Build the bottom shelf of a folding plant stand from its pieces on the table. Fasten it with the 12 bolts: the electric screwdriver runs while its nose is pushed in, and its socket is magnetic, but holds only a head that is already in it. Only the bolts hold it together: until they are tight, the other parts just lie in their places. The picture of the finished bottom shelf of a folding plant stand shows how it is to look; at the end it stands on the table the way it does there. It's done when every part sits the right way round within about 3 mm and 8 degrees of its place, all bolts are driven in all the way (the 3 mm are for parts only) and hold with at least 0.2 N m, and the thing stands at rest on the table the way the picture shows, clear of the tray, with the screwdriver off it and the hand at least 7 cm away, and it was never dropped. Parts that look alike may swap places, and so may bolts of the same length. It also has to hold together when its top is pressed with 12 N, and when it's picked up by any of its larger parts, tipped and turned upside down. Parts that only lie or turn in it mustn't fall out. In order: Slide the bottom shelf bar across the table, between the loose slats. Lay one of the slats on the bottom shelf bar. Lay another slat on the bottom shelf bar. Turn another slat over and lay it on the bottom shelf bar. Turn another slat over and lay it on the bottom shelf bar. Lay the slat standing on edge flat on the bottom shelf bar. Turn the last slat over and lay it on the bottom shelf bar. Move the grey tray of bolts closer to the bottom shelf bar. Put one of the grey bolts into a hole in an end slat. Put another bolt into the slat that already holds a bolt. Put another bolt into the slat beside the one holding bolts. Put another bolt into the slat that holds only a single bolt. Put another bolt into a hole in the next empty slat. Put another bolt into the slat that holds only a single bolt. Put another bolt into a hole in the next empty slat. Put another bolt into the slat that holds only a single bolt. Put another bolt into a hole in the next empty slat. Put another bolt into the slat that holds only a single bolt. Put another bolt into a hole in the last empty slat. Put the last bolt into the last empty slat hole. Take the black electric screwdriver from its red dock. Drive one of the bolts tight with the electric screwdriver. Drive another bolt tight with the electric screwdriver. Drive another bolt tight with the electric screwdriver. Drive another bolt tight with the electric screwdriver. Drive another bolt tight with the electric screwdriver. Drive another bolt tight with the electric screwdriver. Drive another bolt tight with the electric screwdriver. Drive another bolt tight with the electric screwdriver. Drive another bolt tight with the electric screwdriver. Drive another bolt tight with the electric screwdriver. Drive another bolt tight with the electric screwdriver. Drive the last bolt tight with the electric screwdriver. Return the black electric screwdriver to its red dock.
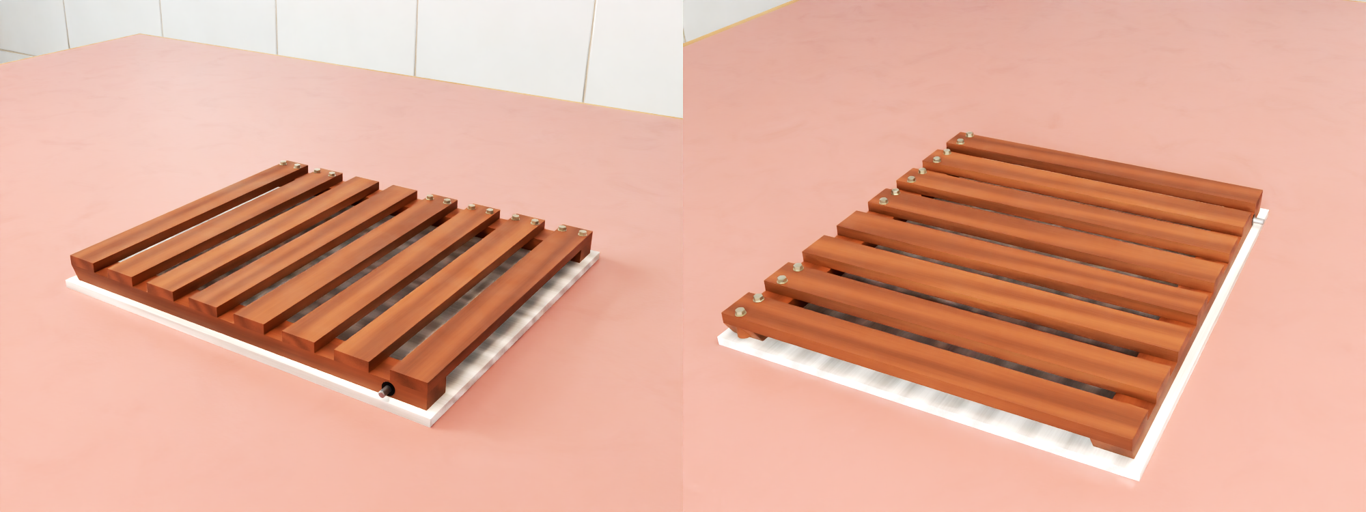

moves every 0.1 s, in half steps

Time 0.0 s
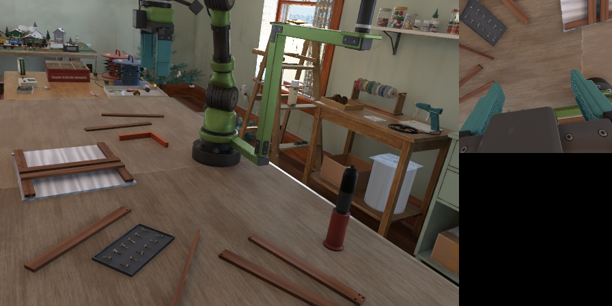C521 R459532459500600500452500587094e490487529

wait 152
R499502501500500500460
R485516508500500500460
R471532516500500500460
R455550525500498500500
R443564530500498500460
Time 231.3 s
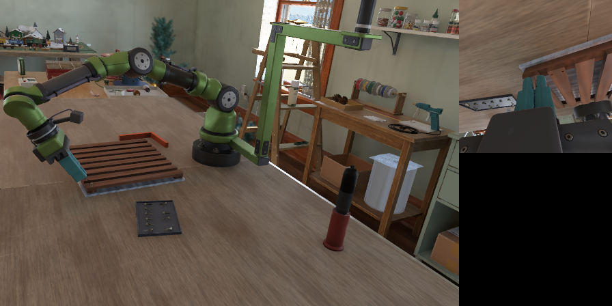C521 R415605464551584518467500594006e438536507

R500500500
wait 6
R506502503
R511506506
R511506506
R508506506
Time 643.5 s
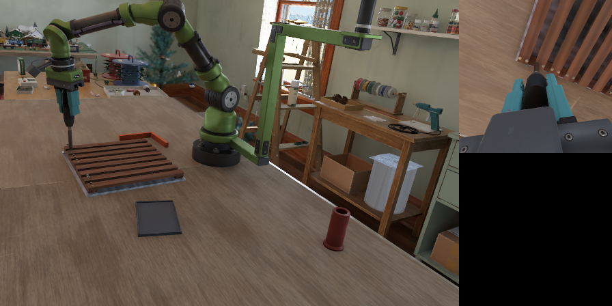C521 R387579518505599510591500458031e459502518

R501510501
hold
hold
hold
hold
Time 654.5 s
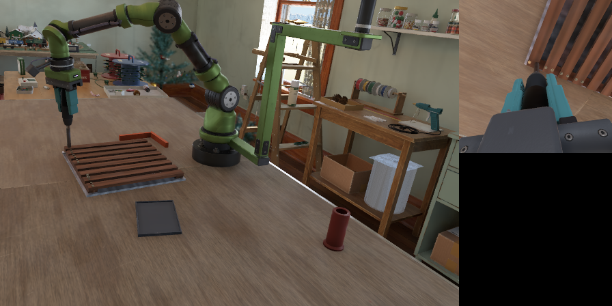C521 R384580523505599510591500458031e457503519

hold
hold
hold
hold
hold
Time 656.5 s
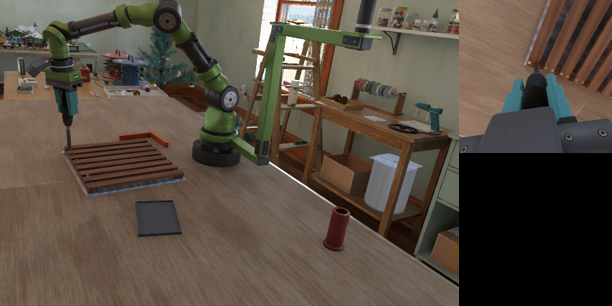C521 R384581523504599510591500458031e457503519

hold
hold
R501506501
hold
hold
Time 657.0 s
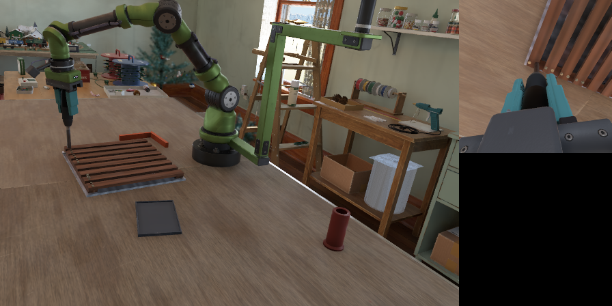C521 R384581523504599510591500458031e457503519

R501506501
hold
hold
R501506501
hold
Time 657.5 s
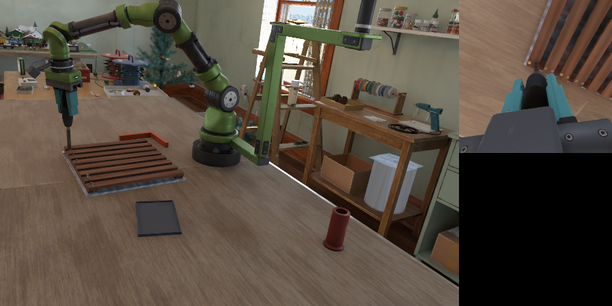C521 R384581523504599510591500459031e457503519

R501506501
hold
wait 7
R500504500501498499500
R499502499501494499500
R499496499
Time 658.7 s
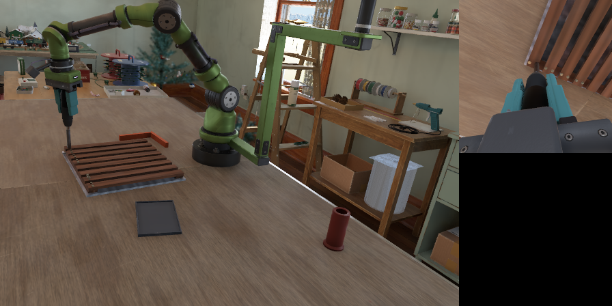C521 R384581523505599511592500460031e456504519

R499488499
R500484503500502500500
R498478507500506500500
R494484511
R489492515
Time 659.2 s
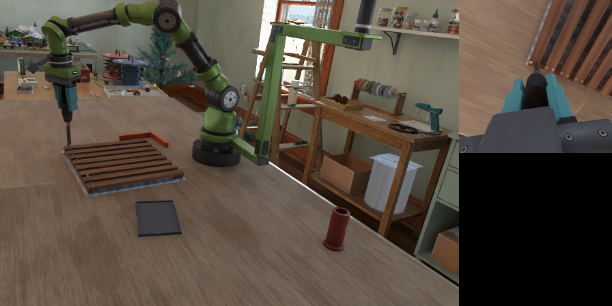C521 R383577524505599511591500458031e456503519

R491498514
R492500510
R496500504
hold
hold
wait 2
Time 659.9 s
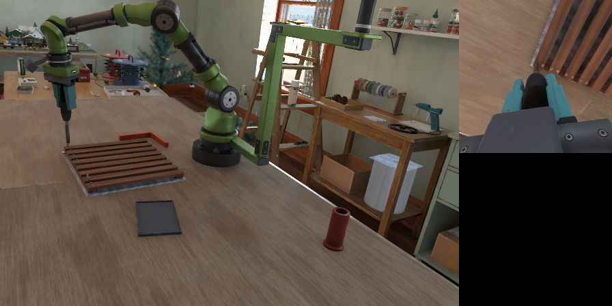C521 R382578526505599511591500458031e455504520

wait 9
R499498501
R499500501
R499502501
R500504500
R500504500
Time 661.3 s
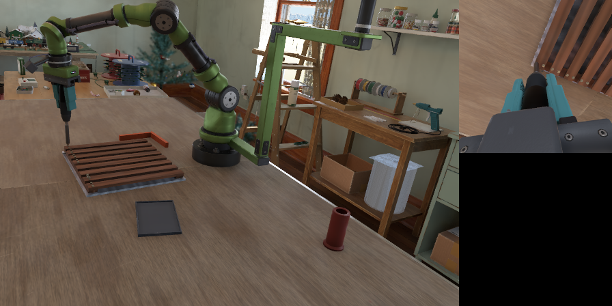C521 R381578527505599511591500458031e455504520

R500504500
hold
hold
hold
hold
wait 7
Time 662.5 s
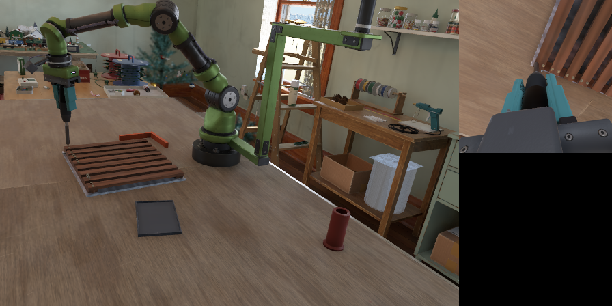C521 R381578527505599511591500458031e454504520

R500504500
R500506500
R500510500
R500510500
R500510500
R500512500
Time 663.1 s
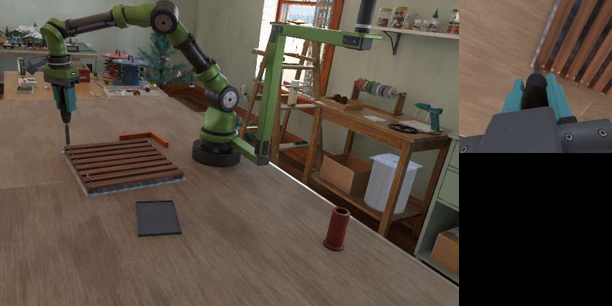C521 R381579527505599511591500458031e454505520

hold
hold
hold
hold
hold
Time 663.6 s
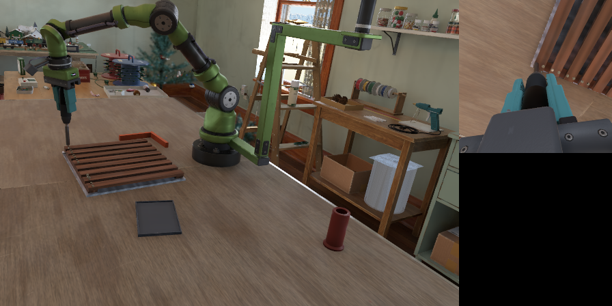C521 R381580527505599511591500458031e454505520

hold
hold
hold
hold
R500508500
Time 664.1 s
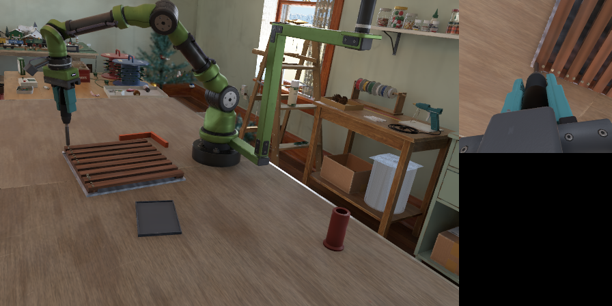C521 R381580527505599511591500458031e454505520

hold
hold
hold
hold
hold
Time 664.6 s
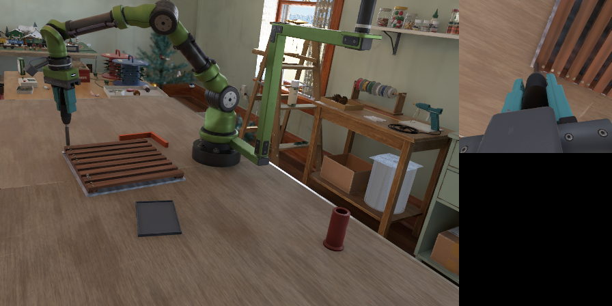C521 R381580527505599511591500458031e454505520

hold
R500508500
hold
hold
hold
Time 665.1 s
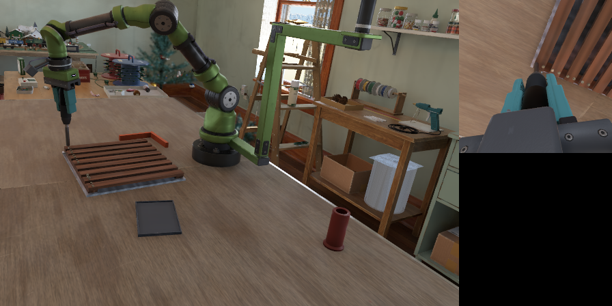C521 R381580527505599511591500458031e454505520

hold
hold
hold
R500508500
hold
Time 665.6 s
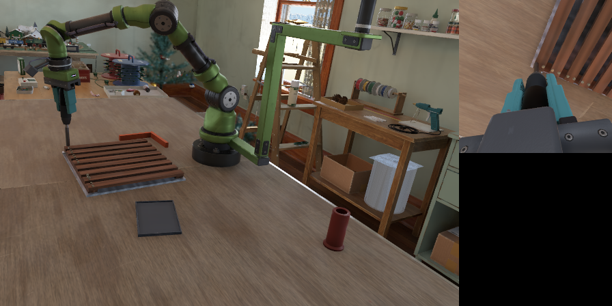C521 R381581527505599511591500458031e454505520

hold
hold
hold
hold
hold
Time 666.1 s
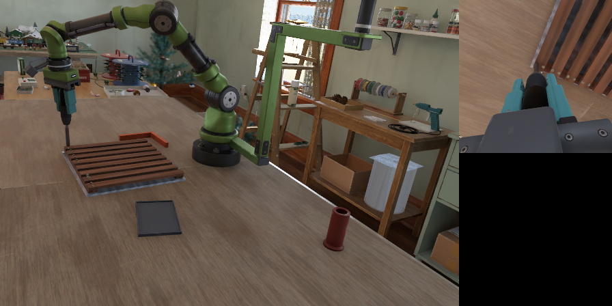C521 R381581527505599511591500458031e454505520

hold
R500508500
hold
hold
hold
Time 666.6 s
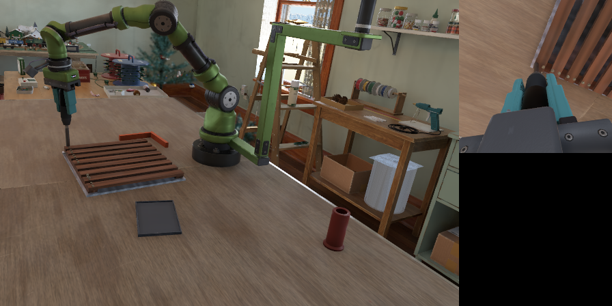C521 R381581527505599511591500458031e454505520

hold
hold
hold
R500508500
hold
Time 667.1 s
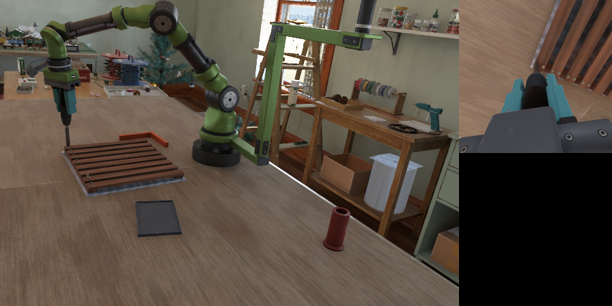C521 R381581527505599511591500458031e454505520

hold
R500506500
hold
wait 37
R500504500
R500502500500496500500
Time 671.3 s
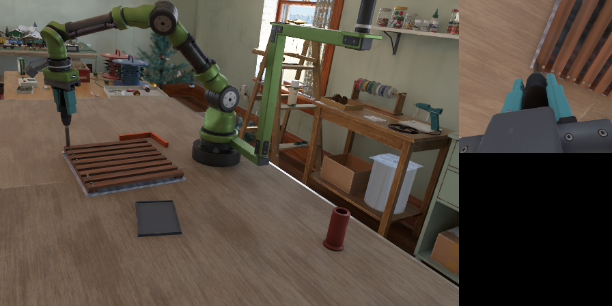C521 R381581527505599511591500458031e454505520

R500496500500494500500
R500490500
R503484497
R505472490500504500500
R511474479500506500500
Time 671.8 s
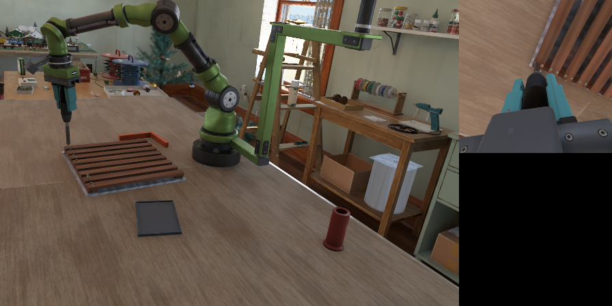C521 R382579526505599511592500460031e455504520

R520486466
R529496452
R537500439
R544498430
R551498419
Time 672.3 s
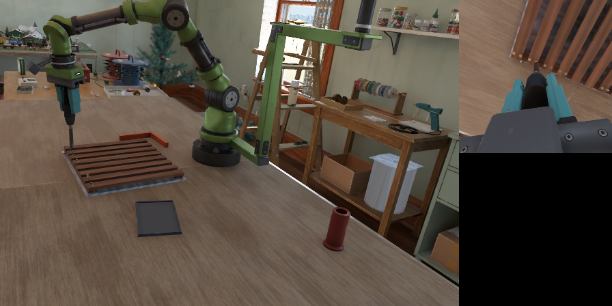C521 R391576512505599511591500458031e463501516

R554498413
R555498409
R555500409
R555498412
R552498418
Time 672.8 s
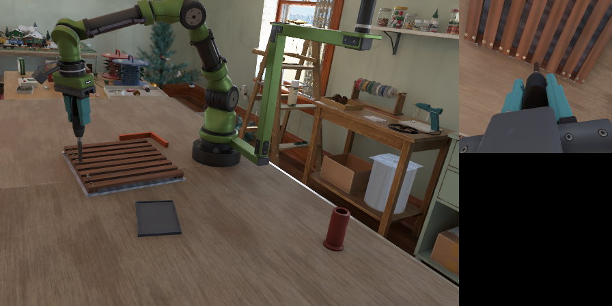C521 R406576488505599511591500458031e473499510

R546498423
R541500433
R534498445
R526500457
R517504471
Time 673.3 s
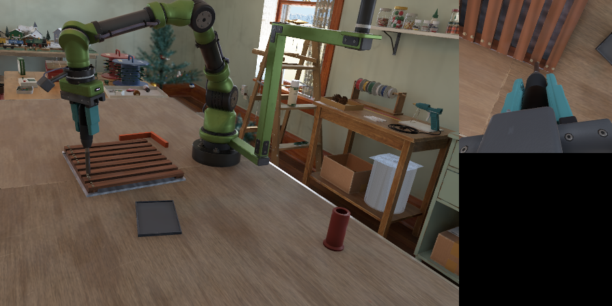C521 R416576473505599511591500458031e478500505

R511506485
R503502494
hold
hold
hold
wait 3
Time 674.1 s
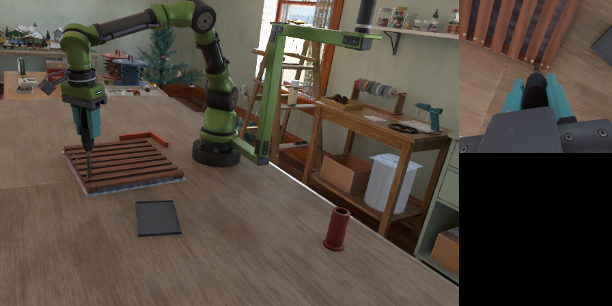C521 R418577470505599511591500458031e478501504

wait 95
R498500504
R495500510
R494498511
R494498508
R495502507
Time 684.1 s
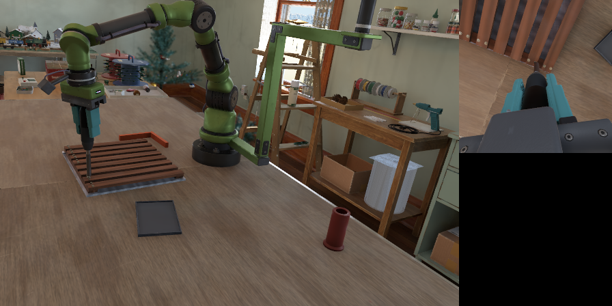C521 R417577472505599511591500458031e478500505

R497508503
R500508500
R501504499
hold
hold
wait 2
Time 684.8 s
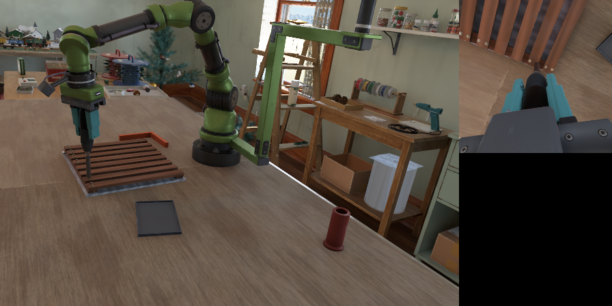C521 R417579472505599511591500458031e478501505

R500502500
hold
hold
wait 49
R500504500
R500508500
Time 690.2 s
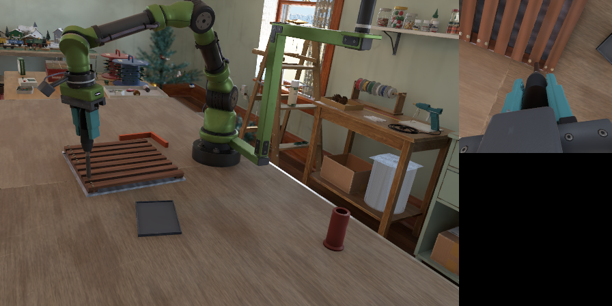C521 R417579472505599511591500458031e478501505

R500510500
R500510500
R500512500
hold
R501508501
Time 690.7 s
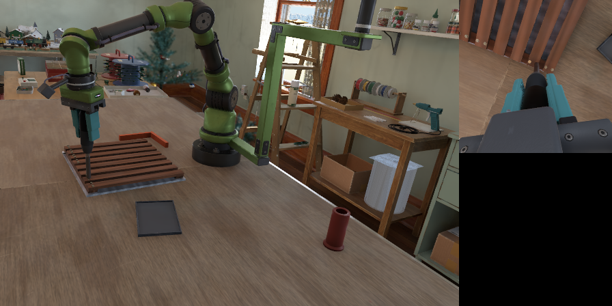C521 R417580472505599511591500458031e477501505

hold
R500508500
hold
hold
hold
